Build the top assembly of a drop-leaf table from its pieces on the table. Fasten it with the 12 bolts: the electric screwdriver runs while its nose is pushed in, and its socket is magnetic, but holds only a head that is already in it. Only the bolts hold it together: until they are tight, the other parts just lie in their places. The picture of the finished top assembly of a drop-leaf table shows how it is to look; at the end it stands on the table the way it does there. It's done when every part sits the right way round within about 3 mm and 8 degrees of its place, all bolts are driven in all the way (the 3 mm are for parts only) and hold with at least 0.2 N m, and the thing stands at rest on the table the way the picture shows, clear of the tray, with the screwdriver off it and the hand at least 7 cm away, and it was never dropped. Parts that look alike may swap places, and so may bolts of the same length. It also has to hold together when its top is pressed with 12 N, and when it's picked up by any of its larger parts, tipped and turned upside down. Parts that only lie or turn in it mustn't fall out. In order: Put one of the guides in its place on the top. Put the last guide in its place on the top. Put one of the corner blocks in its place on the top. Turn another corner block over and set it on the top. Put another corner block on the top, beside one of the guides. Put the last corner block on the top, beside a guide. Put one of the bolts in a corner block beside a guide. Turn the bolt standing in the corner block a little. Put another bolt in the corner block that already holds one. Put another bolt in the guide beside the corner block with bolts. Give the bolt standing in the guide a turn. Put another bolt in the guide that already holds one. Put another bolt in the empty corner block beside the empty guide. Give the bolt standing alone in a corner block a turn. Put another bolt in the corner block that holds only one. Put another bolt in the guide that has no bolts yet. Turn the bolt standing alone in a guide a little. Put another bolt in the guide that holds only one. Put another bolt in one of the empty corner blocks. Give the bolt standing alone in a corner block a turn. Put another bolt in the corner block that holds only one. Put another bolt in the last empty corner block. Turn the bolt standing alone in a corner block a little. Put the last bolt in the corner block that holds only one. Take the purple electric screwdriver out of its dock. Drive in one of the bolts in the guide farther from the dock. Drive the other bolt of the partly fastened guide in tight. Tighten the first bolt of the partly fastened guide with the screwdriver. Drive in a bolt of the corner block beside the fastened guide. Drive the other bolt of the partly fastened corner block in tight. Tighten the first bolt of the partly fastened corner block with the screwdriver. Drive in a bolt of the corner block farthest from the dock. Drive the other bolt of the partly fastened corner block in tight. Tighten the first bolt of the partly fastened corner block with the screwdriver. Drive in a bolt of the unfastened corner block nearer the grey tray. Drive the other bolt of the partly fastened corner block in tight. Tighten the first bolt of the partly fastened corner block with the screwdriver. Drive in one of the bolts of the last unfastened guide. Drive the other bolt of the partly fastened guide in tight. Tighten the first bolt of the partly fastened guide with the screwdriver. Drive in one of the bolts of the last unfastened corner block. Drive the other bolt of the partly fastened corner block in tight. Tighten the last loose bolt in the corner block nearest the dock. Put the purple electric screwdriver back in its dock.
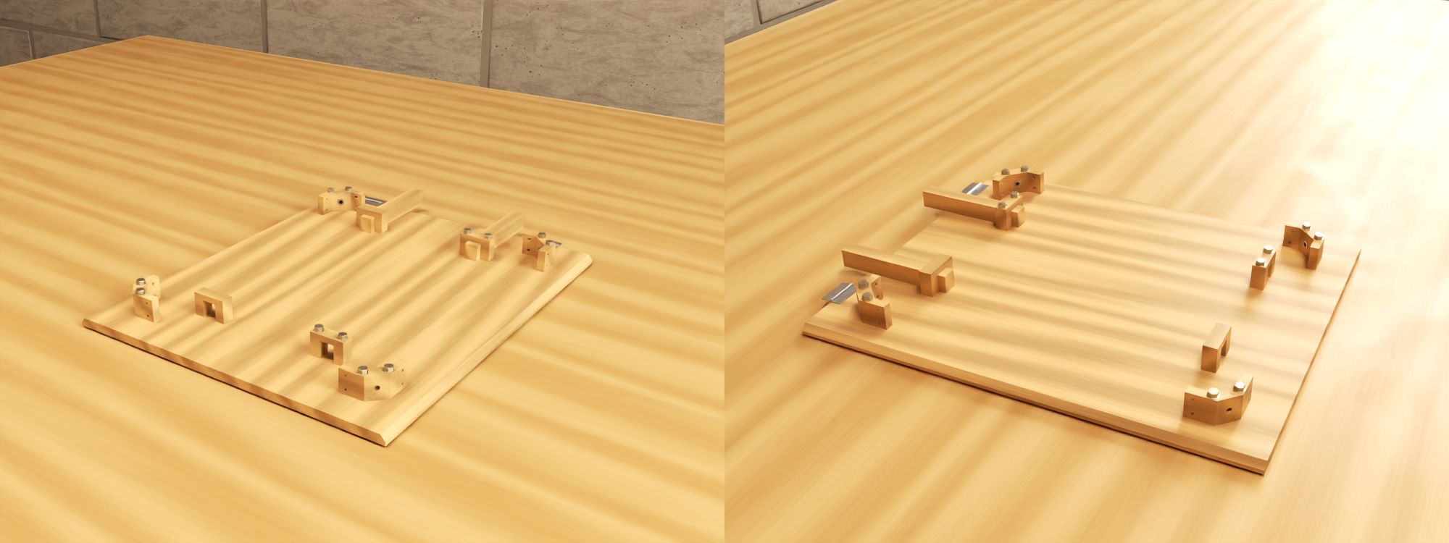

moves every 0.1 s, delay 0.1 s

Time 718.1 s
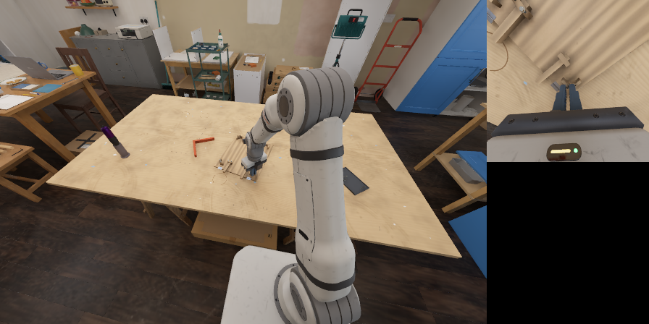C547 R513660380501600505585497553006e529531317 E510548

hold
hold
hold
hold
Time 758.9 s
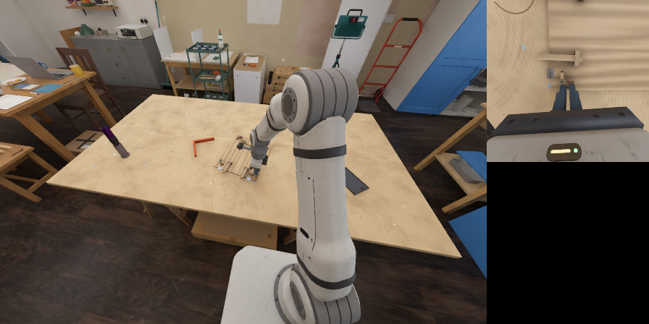C547 R517660382500600504528496596006e531532319 E510548

hold
R499501499
hold
R500501499
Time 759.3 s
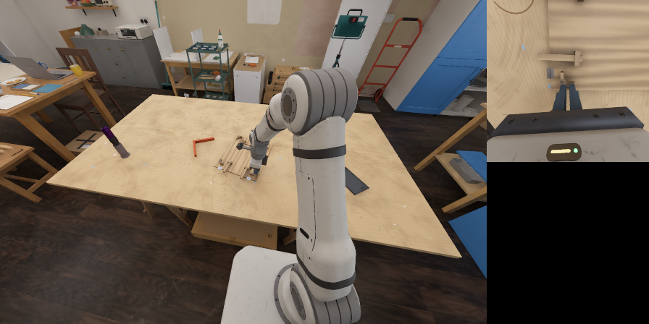C547 R516660382501600505528495596006e531532318 E510548

R501501499
R501501500
R501501501
hold
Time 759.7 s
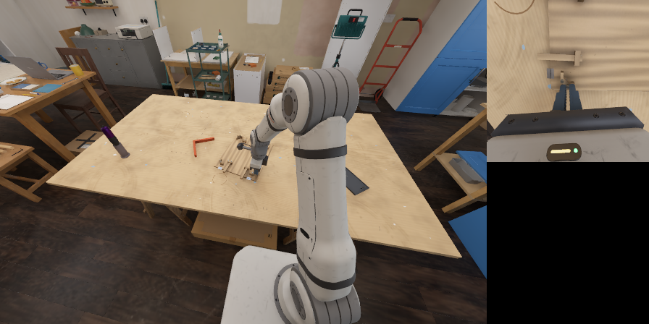C547 R517660382500600505528495596006e531532318 E510548

R500501501
R500501500
hold
hold
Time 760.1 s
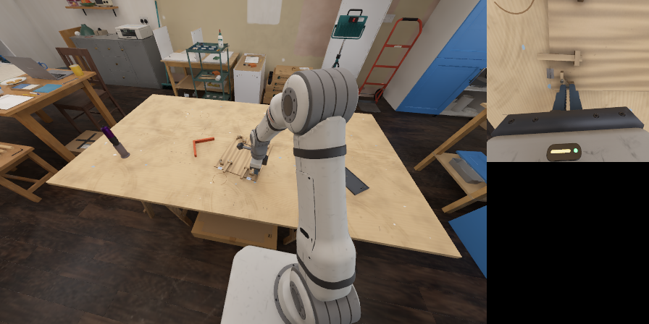C547 R517660382500600504528496596006e531532319 E510548

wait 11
R500501499
hold
R500500499500500500515
R500500499499500500505
hold
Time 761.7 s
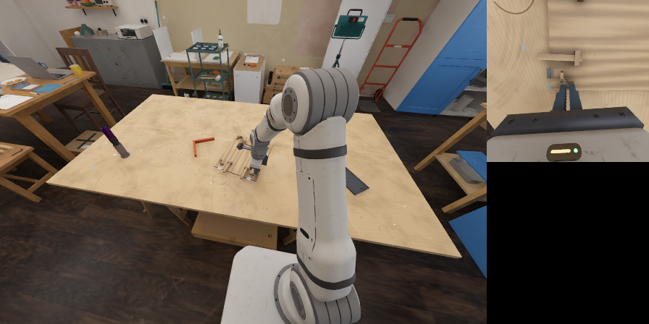C547 R517660382500600505528495596006e531532318 E510548

hold
hold
hold
hold
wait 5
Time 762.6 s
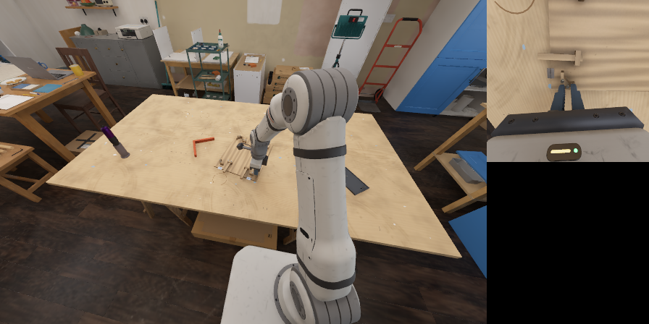C547 R517660382500600504528496596011e531532318 E510548

hold
hold
hold
hold
hold
hold
hold
hold
hold
hold
hold
hold
hold
hold
hold
hold
hold
hold
hold
hold
R500500500
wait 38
R500499500500500500504
R501494500500498500500
R504486500500496500500
R510487500500491501500
R517493500499485502497
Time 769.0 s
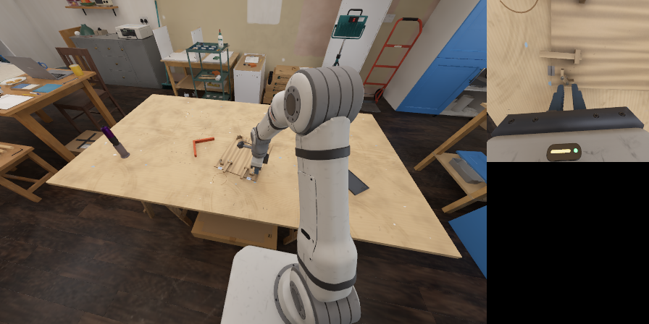C547 R518656382500600504524496597015e532531317 E510548

R524499500499478504500
R528500500499473504500
R531500499500471505500
R532500499500469505500
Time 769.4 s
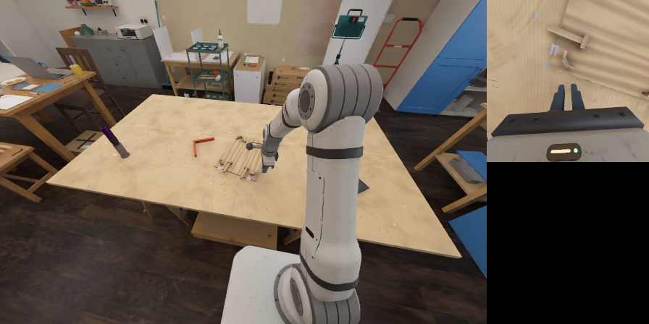C547 R527656381494600502493497600012e537530317 E510548

R533499499501469505500
R532499499501469505500
R532499499502469506500
R532499499502469506500
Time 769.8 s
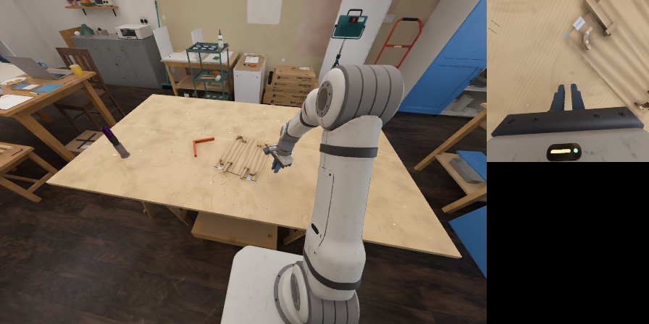C547 R541655381486599499452494587012e545530317 E510548

R532499499503469506500
R532499500504469506500
R532499500504469506500
R533499500504470507500
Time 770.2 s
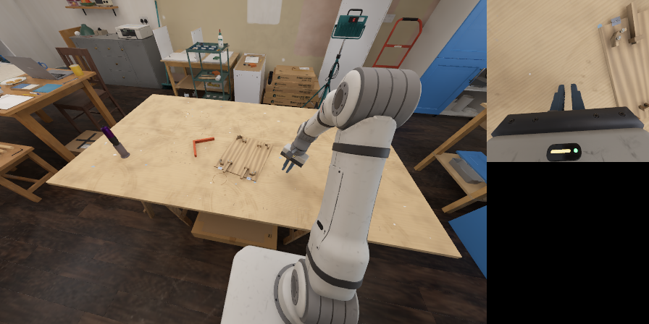C547 R552655381479598497424486563012e554532319 E510548

R533499499505470507500
R533499499506470507500
R532499499507470508500
R532499500507471508500
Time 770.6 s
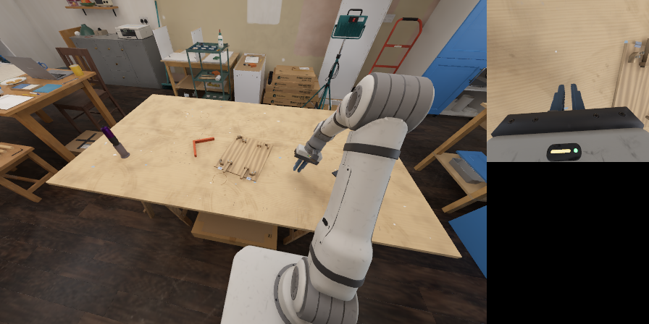C547 R566654380472596493407474525012e562535321 E510548

R533499500507471508500
R533499499508471508500
R532499499509471508500
R532499499509471509500
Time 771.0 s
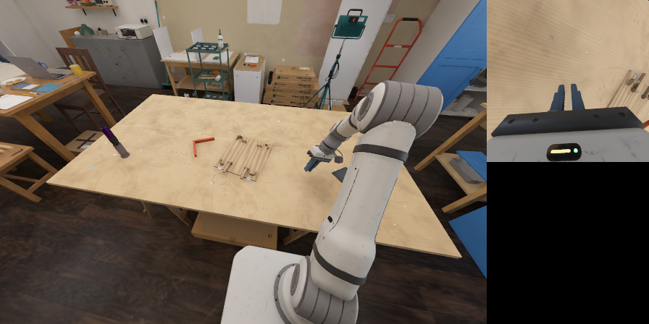C547 R580654380464593490409463483012e571539323 E510548

R532498499510471509500
R532499499510472509500
R532499499511472509500
R532499499511472510500
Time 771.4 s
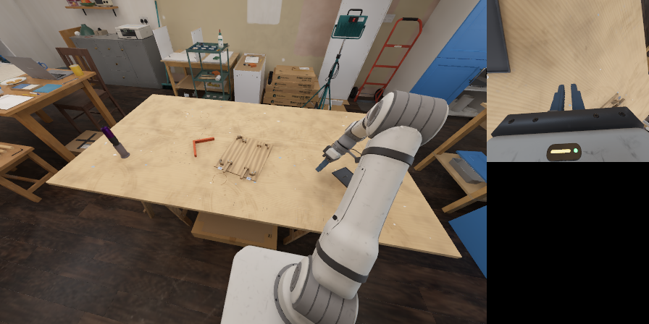C547 R595654380457589486432458439012e580545324 E510548

R532499499511473510500
R532499500512474510500
R532499500513474511500
R533499500513474511500
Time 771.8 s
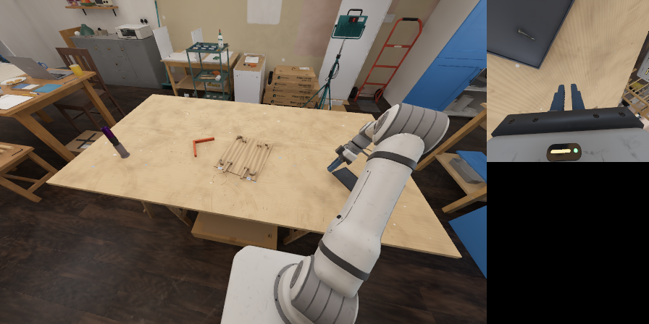C547 R608653380450585483467463413012e590552326 E510548

R533499499514474511500
R532498499515474511500
R531499499515475511500
R530499500514477511500
